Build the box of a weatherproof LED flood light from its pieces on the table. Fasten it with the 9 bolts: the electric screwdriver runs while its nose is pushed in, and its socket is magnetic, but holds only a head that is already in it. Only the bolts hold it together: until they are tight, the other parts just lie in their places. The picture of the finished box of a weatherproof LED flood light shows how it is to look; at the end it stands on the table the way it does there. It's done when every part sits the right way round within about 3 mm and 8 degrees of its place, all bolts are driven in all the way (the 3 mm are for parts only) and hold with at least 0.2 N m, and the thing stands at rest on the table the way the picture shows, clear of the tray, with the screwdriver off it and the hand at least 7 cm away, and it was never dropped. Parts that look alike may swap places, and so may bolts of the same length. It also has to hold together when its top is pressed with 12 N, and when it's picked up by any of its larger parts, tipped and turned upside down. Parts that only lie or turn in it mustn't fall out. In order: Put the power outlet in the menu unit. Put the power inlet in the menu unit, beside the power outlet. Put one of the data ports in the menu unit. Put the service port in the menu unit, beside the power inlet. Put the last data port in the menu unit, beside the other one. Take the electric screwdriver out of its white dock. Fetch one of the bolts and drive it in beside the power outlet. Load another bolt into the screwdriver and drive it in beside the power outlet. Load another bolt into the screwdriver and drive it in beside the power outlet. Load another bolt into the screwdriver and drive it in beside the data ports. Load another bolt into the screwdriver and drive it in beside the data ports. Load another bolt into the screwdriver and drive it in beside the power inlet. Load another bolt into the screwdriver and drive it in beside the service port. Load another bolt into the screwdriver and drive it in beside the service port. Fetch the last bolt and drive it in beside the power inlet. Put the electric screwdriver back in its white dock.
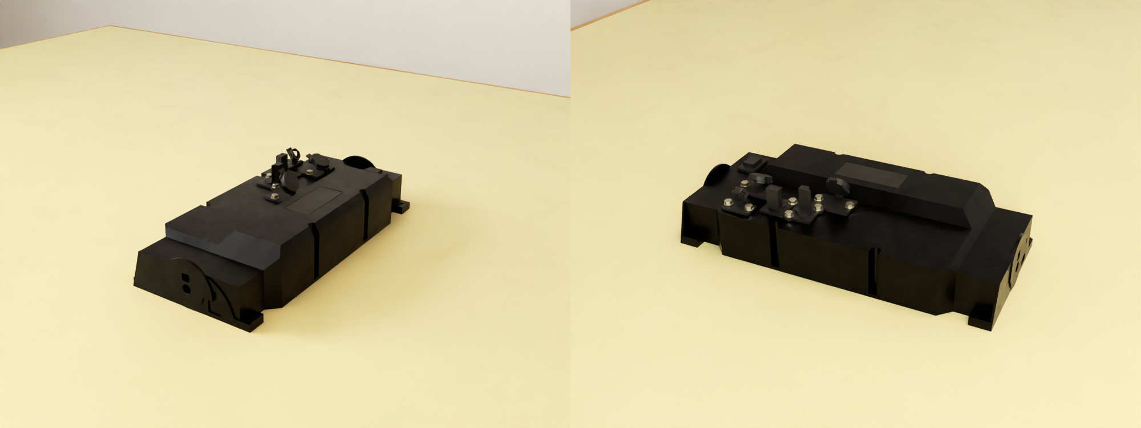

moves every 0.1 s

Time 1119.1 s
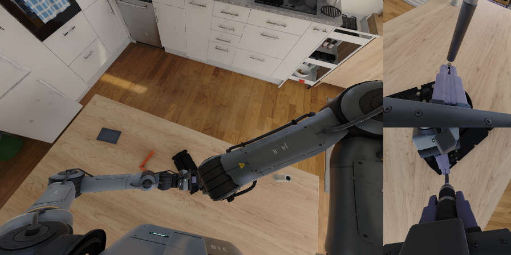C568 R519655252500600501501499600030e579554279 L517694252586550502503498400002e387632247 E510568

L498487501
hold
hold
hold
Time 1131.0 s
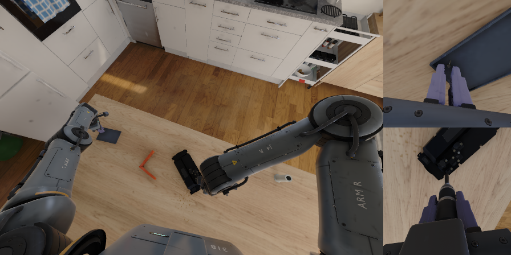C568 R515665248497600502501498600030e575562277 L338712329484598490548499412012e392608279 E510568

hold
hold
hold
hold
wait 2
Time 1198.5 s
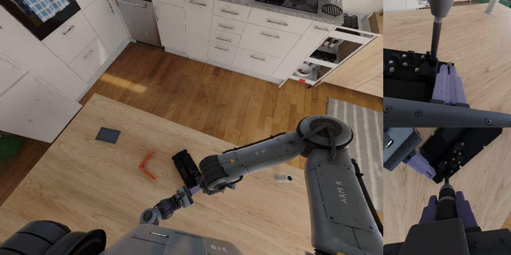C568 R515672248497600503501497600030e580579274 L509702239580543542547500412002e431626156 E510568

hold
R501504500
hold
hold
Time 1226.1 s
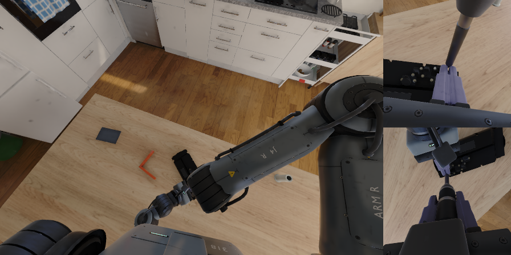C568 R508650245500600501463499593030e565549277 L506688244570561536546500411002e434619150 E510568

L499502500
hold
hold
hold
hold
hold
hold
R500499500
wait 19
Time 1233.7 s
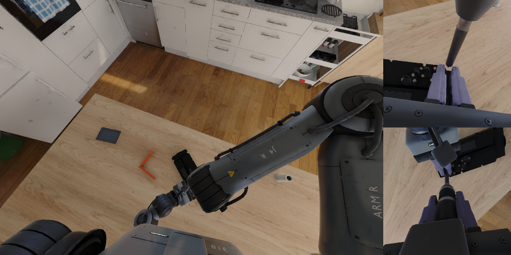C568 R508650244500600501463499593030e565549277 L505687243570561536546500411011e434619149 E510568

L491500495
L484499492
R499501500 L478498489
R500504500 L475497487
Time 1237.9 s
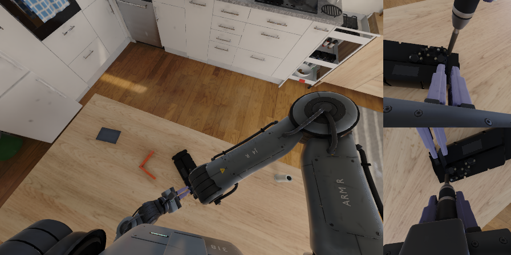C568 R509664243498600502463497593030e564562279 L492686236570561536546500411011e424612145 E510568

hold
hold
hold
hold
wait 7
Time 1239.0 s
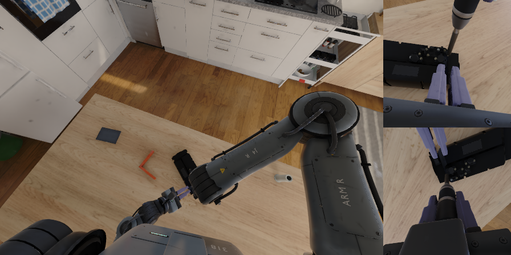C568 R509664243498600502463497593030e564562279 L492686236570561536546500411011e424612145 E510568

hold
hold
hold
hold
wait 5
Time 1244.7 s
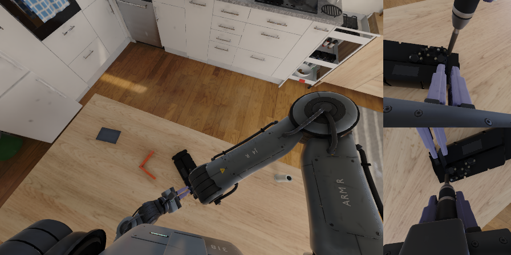C568 R509664243498600502463497593030e564562279 L492686236570561536546500411011e424612145 E510568

L500504502501500498500
L500508503502500496500
L500513505504500493500
L500518506505499491500
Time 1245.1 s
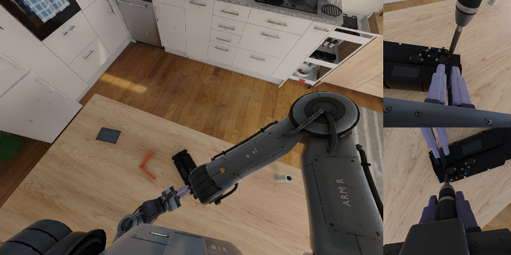C568 R509664243498600502463497593030e564562279 L492688237573557538546500411011e422615148 E510568

L502522507505499490500
L504523507504500492500
L505518506502500496500
L505511504501500498500
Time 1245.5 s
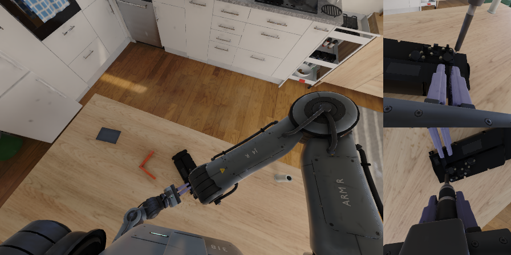C568 R509664243498600502463497593030e564562279 L494698241579544542547500412011e421623154 E510568

R500499500 L503506501
hold
L500503500
hold
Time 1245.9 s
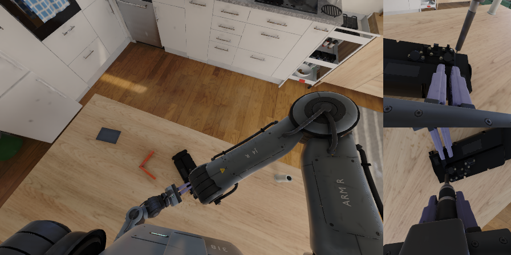C568 R509664243498600502463497593030e564562279 L495699241580543542547500412011e421624155 E510568

hold
hold
hold
hold
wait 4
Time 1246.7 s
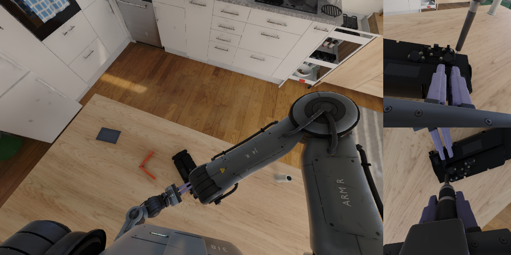C568 R509664243498600502463497593030e564562279 L495699241580543542547500412011e421625155 E510568

hold
hold
hold
hold
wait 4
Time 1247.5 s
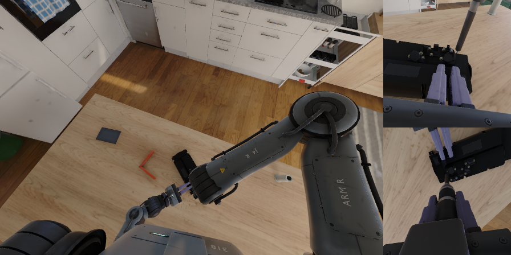C568 R509664243498600502463497593030e564562279 L495699241580543542547500412011e421625155 E510568

hold
hold
hold
hold
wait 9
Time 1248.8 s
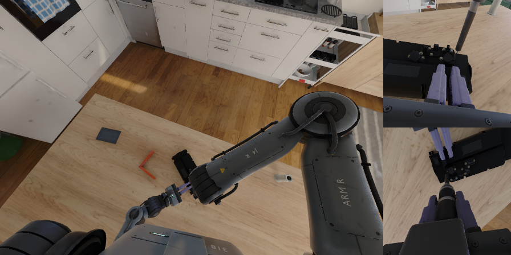C568 R509664243498600502463497593030e564562279 L495699241580543542547500412011e421625155 E510568

hold
hold
hold
hold
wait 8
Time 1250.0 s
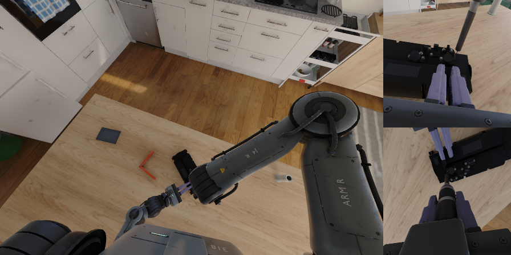C568 R509664243498600502463497593030e564562279 L495699241580543542547500412011e421625155 E510568

hold
hold
hold
hold
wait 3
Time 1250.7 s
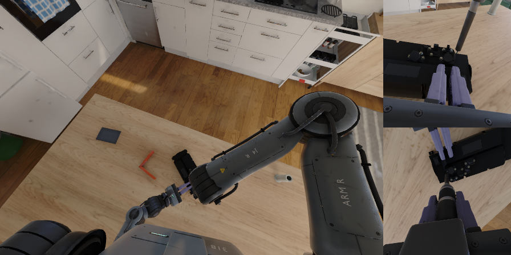C568 R509664243498600502463497593030e564562279 L495699241580543542547500412011e421625155 E510568

hold
hold
hold
hold
hold
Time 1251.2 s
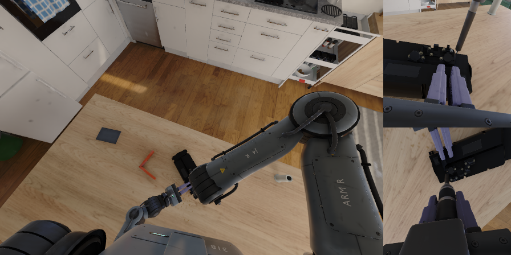C568 R509664243498600502463497593030e564562279 L495699241580543542547500412011e421625155 E510568

hold
hold
hold
hold
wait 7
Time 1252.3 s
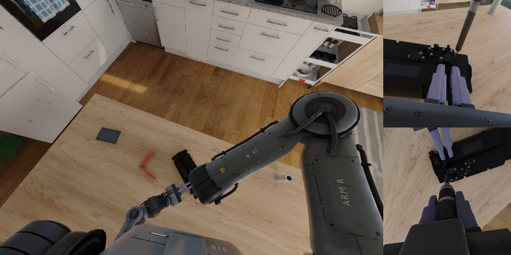C568 R509664243498600502463497593030e564562279 L495699241580543542547500412011e421625155 E510568

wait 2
R500501500
R499505500
R498511500501500500500
R499511500
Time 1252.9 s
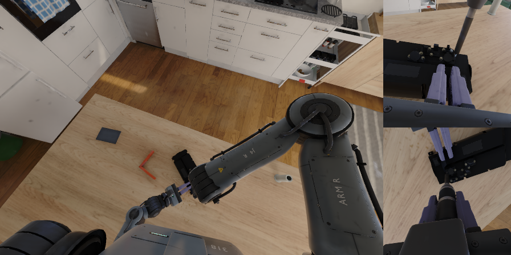C568 R509667244498600503463497593030e563564279 L495699241580543542547500412011e421625155 E510568

Re500509500
Le500500499
R500499500
hold
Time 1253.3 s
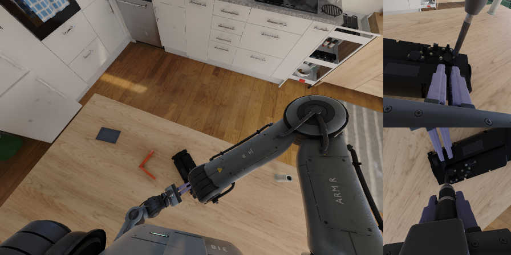C568 R509668244498600503463496593030e563565279 L495699241580543542547500412011e421624155 E510568

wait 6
R500499500
hold
hold
hold
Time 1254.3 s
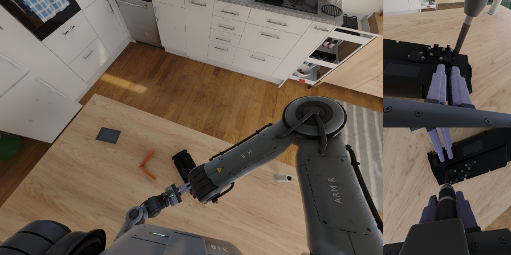C568 R509668243498600503463496593030e563566279 L495699241580543542547500412011e421624155 E510568

hold
hold
hold
hold
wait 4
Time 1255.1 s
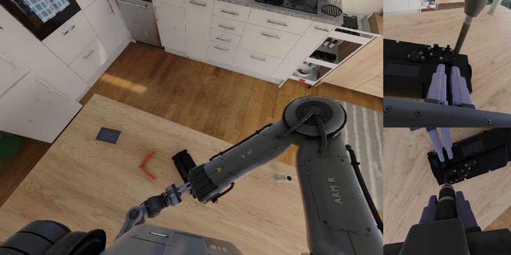C568 R509668243498600503463496593030e563566279 L495699241580543542547500412011e421624155 E510568

hold
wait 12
R500500500
R500502500
R500503500e501508500
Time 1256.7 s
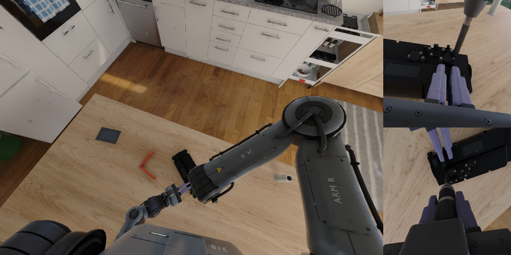C568 R509669244498600503463496593030e563566279 L495699241580543542547500412011e421624155 E510568

R500502500 Le500499499
hold
hold
R500501499
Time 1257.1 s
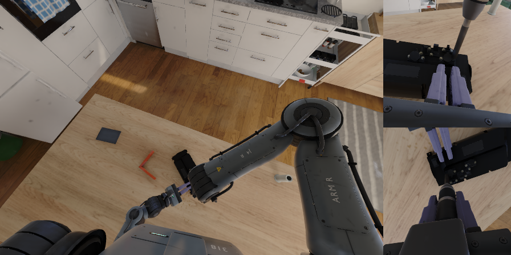C568 R509670244498600503463496593030e564567279 L495699241580543542547500412011e421625155 E510568

hold
hold
hold
R500500500500500500500
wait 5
R500498500
R500496500
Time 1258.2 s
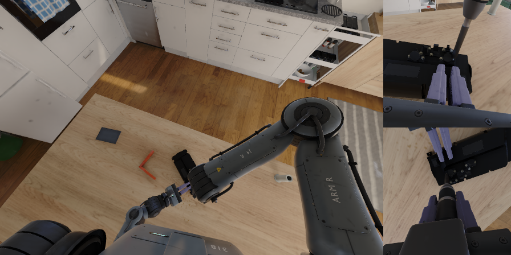C568 R509669244498600503463496593030e564567279 L495699241580543542547500412011e421624155 E510568

R500496500
hold
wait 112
R500501499
R500503499
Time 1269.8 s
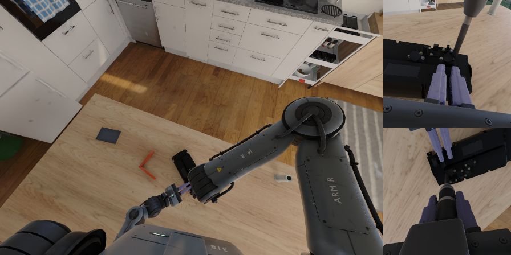C568 R509669244498600503463496593030e564567279 L495699241580543542547500412011e421624155 E510568

R500503499
hold
hold
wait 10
R500500500
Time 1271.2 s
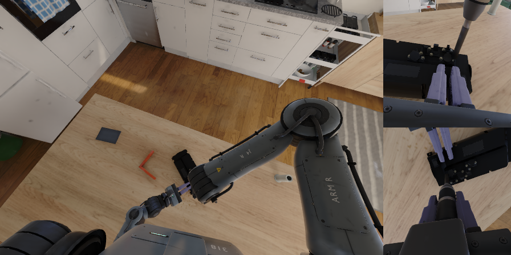C568 R509670243498600503463496593030e564568279 L495699241580543542547500412011e421624155 E510568

R500501500
R500502500e501506500
Le501499499
hold
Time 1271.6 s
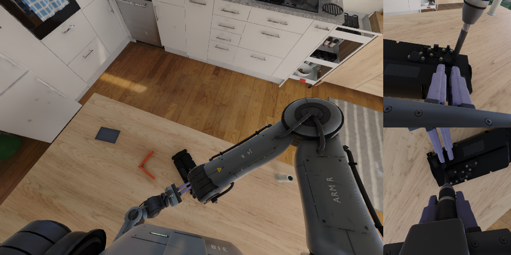C568 R508669244498600504463496593030e564568279 L494698241580543542546500411011e420624155 E510568

hold
hold
hold
hold
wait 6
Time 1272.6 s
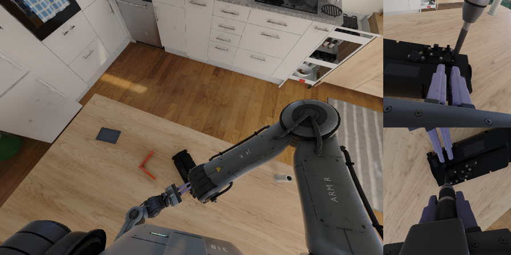C568 R509670243498600503463496593030e564569279 L495699241580543542547500412011e421624155 E510568

R500501500
R500503500
R500504500
R500504500
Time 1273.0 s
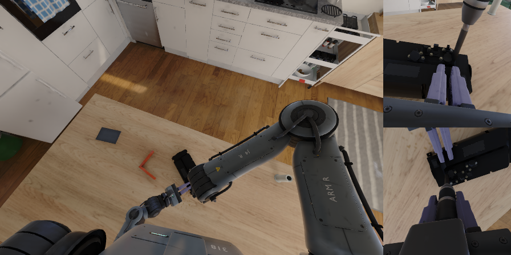C568 R509671243498600503463496593030e564569279 L495699241580543542547500412011e421624155 E510568

hold
R500503499
hold
R500503500
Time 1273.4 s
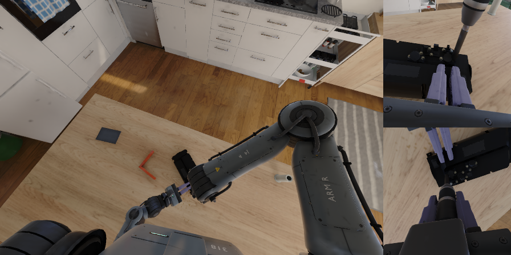C568 R508671243498600504463496593030e563570279 L495699241580543542547500412011e421624155 E510568

R501503500
R501504500
hold
hold
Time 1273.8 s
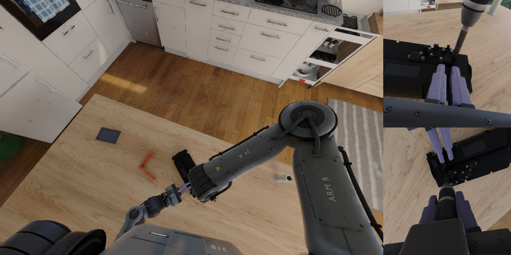C568 R509672243498600503463496593030e564570279 L495699241580542542547500412011e421624155 E510568

hold
hold
Re511526496
hold
